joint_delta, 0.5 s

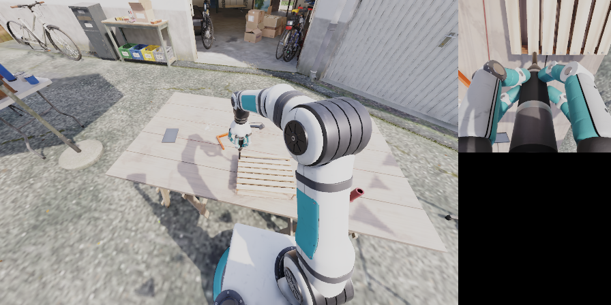R joints -29 27 93 -1 61 -103, 556 270 983, 0 -3 -100, -68 73 -2, 28, tips 0 -23 145, 22 -8 145, 13 18 144, -13 16 144, -21 -8 145. Torso joints 637. Base. Head 13 51. Camera 15 205 1577, 61 14 -78, 22 -97 0

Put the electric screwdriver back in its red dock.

R501479530510489496485t497530480i465509473m482472477r522470471l541512464
